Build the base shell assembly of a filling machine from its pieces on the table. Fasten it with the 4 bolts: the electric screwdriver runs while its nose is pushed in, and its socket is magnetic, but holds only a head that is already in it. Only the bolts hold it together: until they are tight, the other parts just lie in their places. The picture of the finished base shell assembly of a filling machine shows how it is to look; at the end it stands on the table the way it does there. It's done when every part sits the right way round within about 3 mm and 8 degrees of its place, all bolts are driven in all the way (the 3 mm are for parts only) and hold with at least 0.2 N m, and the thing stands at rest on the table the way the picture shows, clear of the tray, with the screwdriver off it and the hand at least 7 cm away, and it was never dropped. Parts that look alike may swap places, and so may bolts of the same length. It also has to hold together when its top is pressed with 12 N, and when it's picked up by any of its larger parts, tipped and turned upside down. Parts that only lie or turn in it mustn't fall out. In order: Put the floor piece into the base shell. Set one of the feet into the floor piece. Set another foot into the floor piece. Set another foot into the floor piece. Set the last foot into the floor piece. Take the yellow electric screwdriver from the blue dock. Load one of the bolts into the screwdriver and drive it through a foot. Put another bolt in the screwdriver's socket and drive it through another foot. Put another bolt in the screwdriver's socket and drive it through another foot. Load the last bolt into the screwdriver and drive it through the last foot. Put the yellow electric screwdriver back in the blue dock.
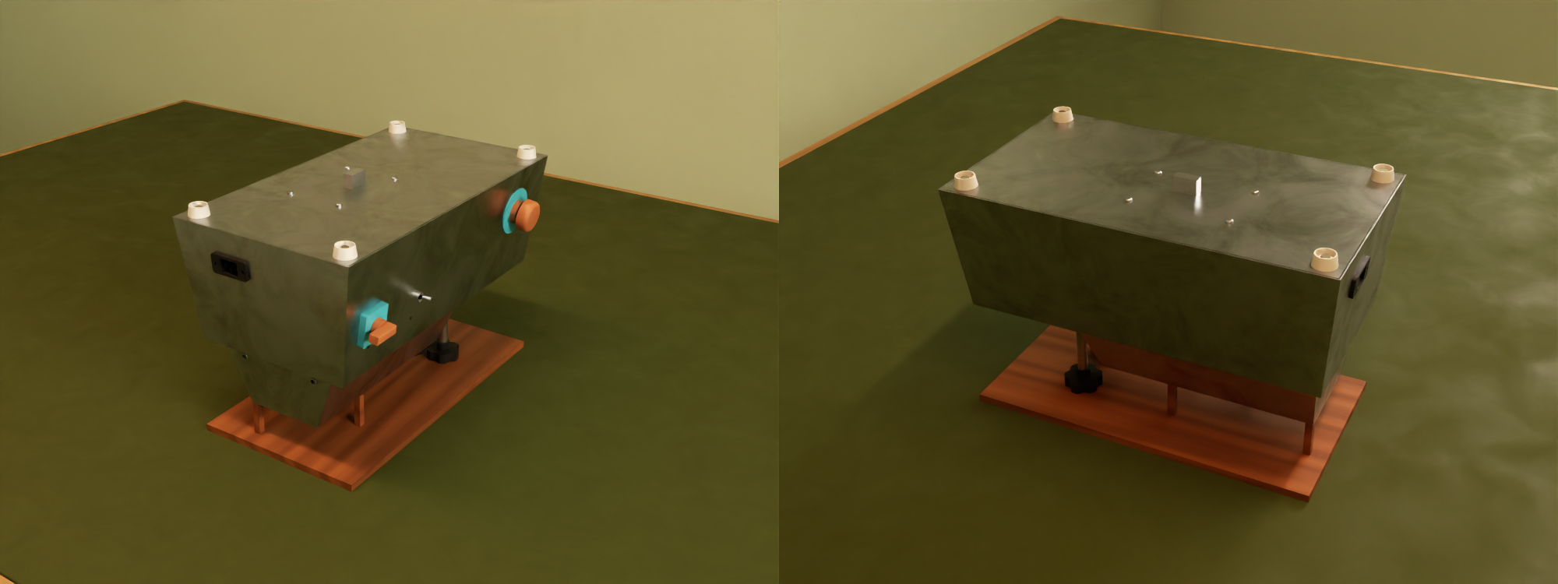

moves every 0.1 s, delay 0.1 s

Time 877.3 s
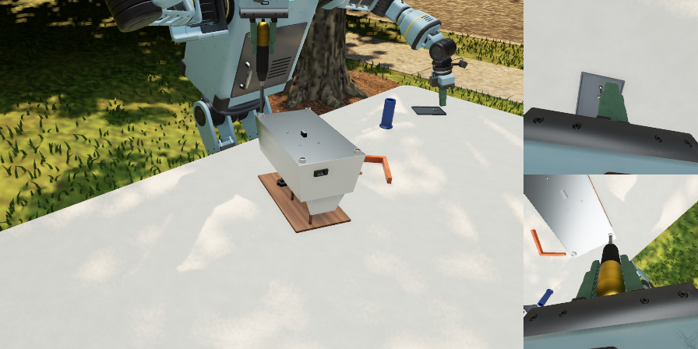C530 R500568509500600501401500489031e433536476 L678650638523597500500499400000e616562686

R500498500
hold
R499499500
R499500500
R500501500
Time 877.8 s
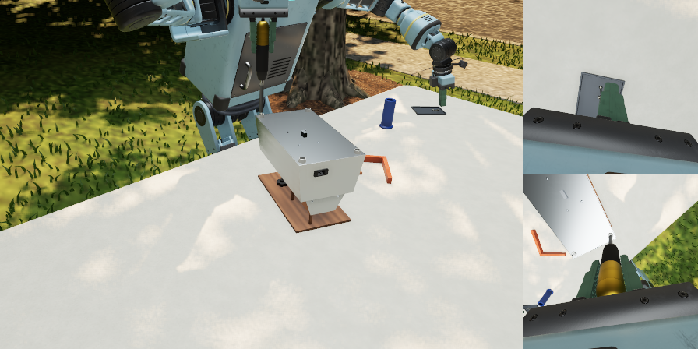C530 R500568509500600501401500489031e433536476 L678650638523597500500499400000e616562686

R500501501
R500501501
R500499500
hold
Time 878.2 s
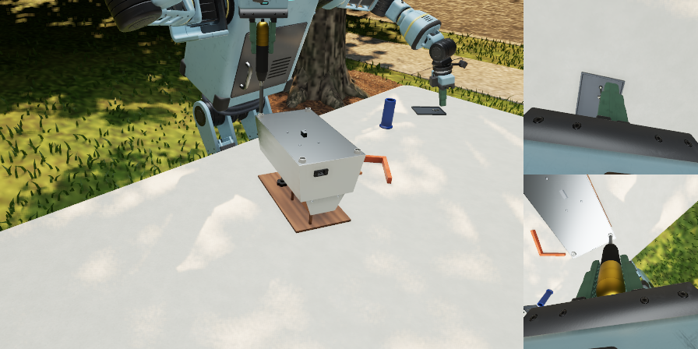C530 R500569509500600501401500489031e433536476 L678650638522597500500499400000e616562686

hold
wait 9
R500498501
R500497501
R499498500
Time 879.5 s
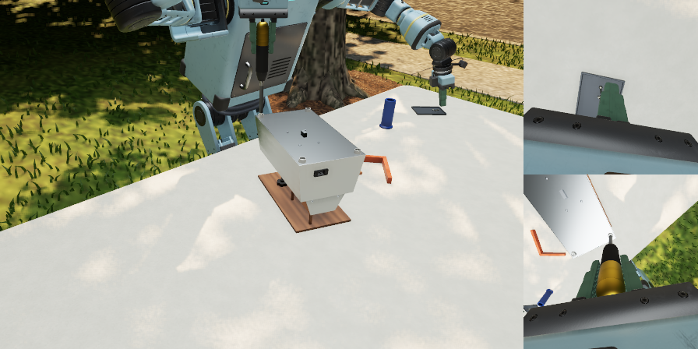C530 R500568509500600501401500489031e433536476 L678650638523597500500499400000e616562686

R498499500
hold
R500500500
R500501500
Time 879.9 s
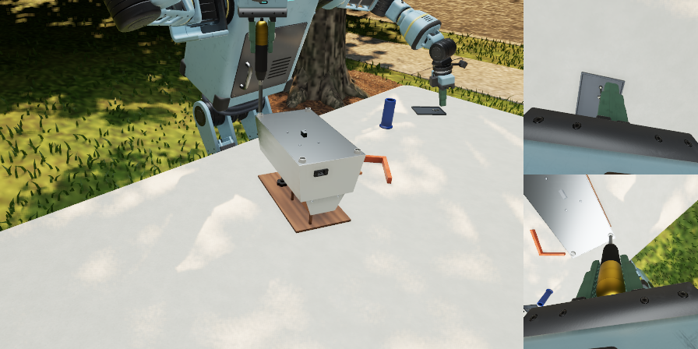C530 R499568509500600501401500489031e433536476 L678650638523597500500499400000e616562686

R500502500
hold
R500499500
hold
hold
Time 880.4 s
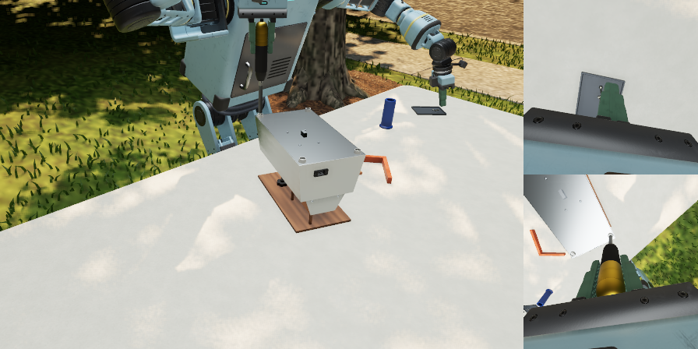C530 R499569509500600501401500489031e433536476 L678650638522597500500499400000e616562686

hold
hold
hold
hold
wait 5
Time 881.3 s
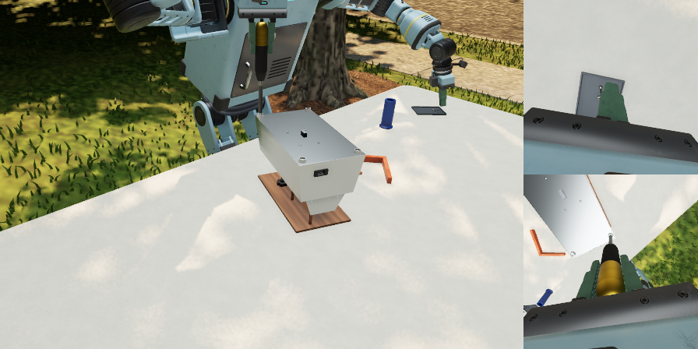C530 R499569509500600501401500489031e433536476 L678650638523597500500499400000e616562686

R500498500
R500497500
hold
R501499501
hold
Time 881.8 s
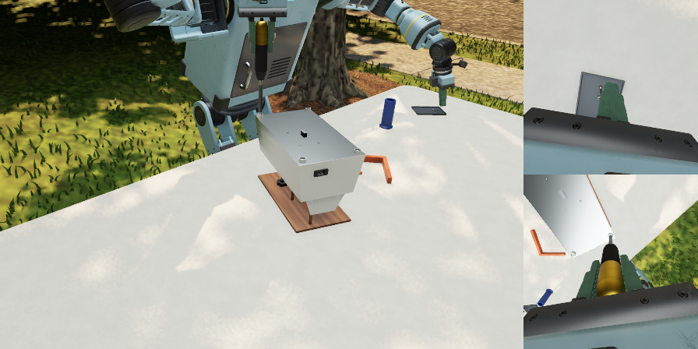C530 R499568509500600501401500489031e433536476 L678650638523597500500499400000e616562686

R501501501
R500501501
R500501501
hold
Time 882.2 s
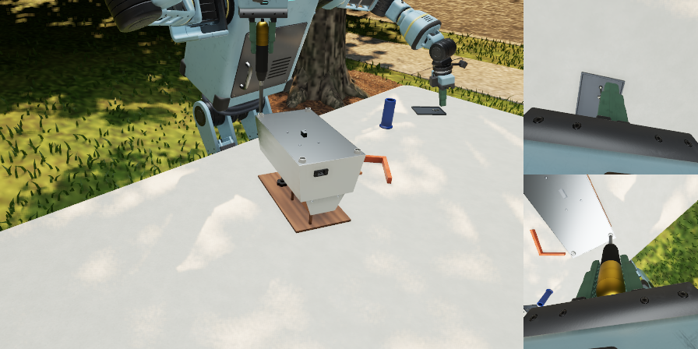C530 R499569509500600501401500489031e433536476 L678650638522597500500499400000e616562686

R500499500
hold
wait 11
R500498500
R500497499
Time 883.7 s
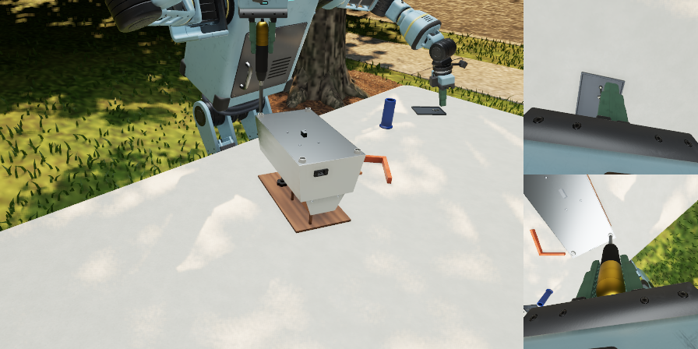C530 R499569509500600501401500489031e433536476 L678650638523597500500499400000e616562686

R500498498
R500499498
R500501499
hold
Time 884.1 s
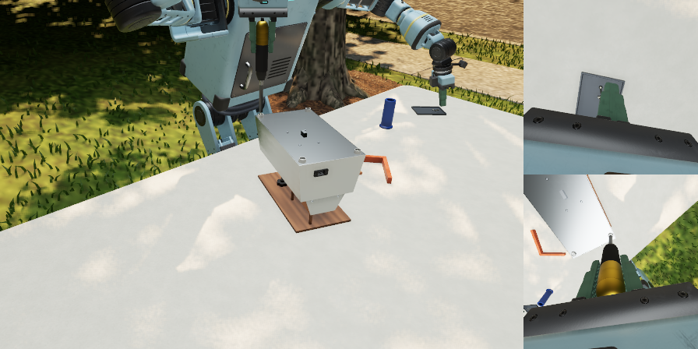C530 R499568508500600501401500489031e433536476 L678650638523597500500499400000e616562686

R501501500
R501501500
R500499500
hold
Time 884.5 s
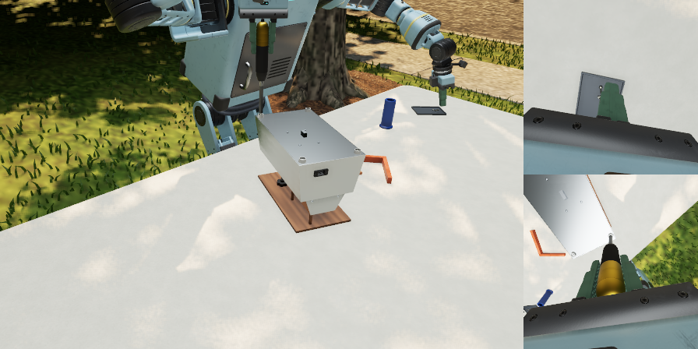C530 R499569508499600501401500489031e433536476 L678650638523597500500499400000e616562686

hold
hold
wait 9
R500498501
R500497501
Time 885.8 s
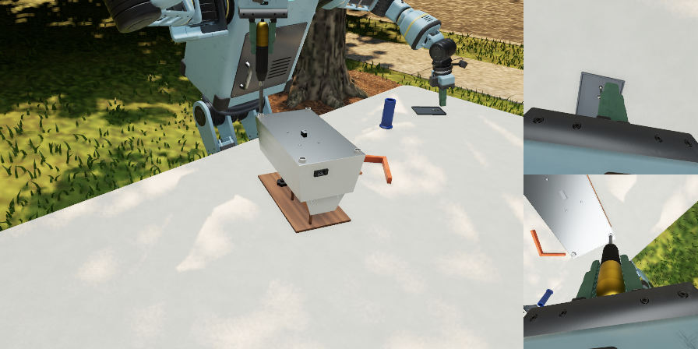C530 R499568509500600501401500489031e433536476 L678650638523597500500499400000e616562686

R500498501
R500499501
R500500501
R500501501
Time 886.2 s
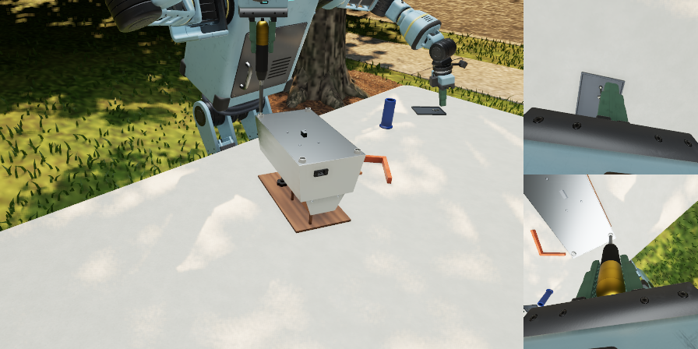C530 R499568509500600501401500489031e433536476 L678650638523597500500499400000e616562686

hold
R500500500
R500499500
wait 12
R500498499
R500497499
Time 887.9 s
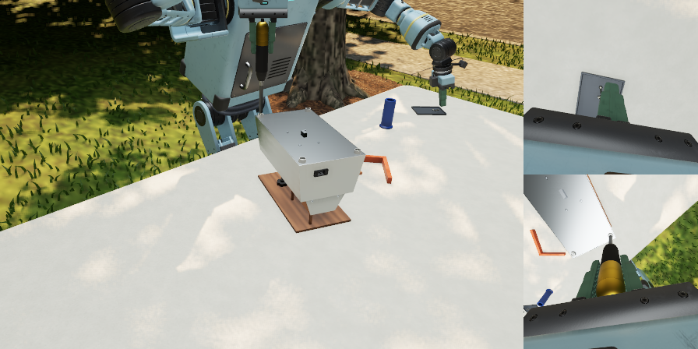C530 R499569509500600501401500489031e433536476 L678650638522597500500499400000e616562686

R501498500
R502499501
R502500501
R501501501
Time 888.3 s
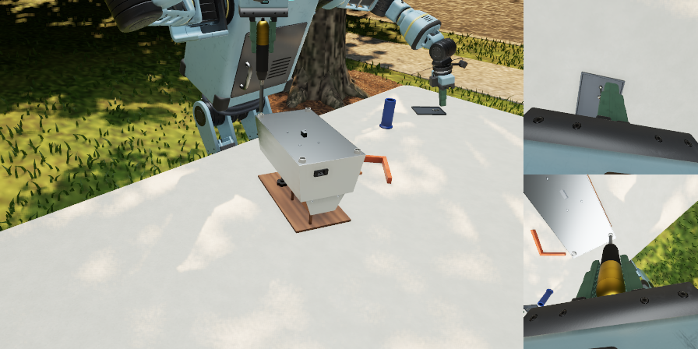C530 R500568509500600501401500489031e434536476 L678650638523597500500499400000e616562686

R500501500
R500501500
R500501500
R499501500
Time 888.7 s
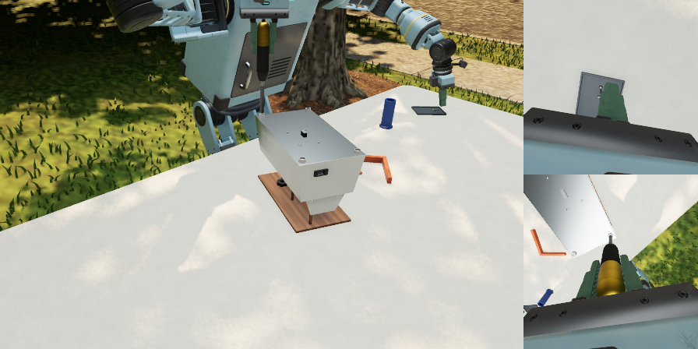C530 R500569509500600501401500489031e434536476 L678650638523597500500499400000e616562686

R499501500
hold
R500501500
hold
R500499500
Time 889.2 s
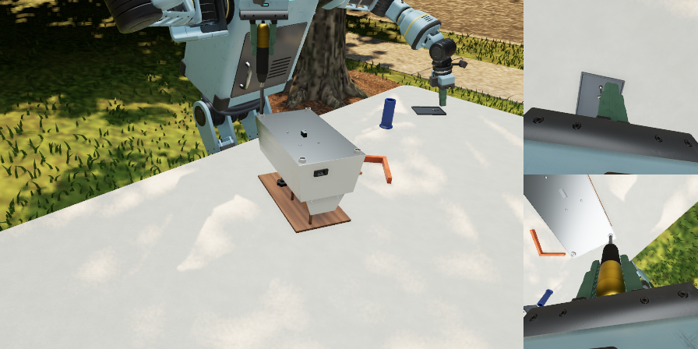C530 R500570509500600501401500489031e433536476 L678650638522597500500499400000e616562686

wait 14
R500500500
R500503500
R500505500
R500506500
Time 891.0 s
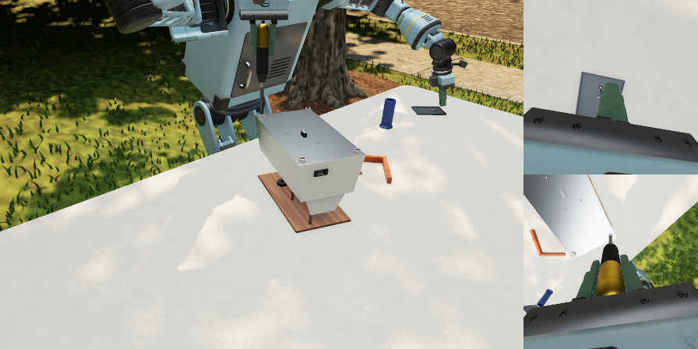C530 R500570509500600501401500489031e433537476 L678650638523597499500499400000e616562686

hold
R500504500
R500504500
R500505500
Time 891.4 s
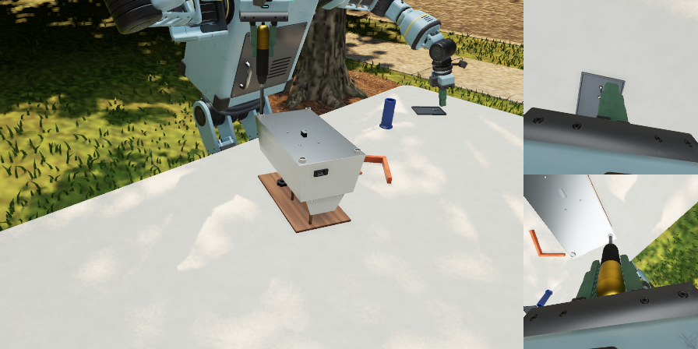C530 R500571509500600501401500489031e433537476 L678650638522597500500499400000e616562686

hold
R500505500
hold
R500505500
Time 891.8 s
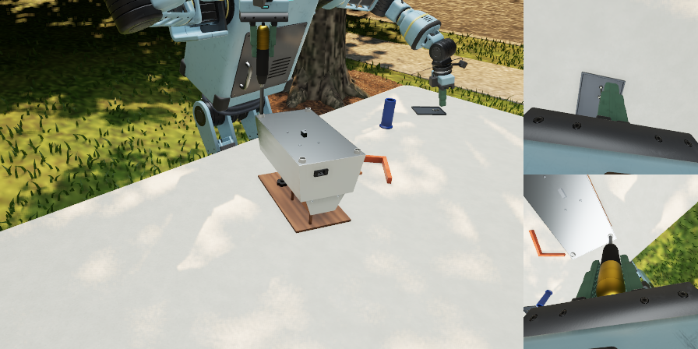C530 R500571509500600501401500489031e433537476 L678650638522597500500499400000e616562686

hold
R500506500
hold
hold
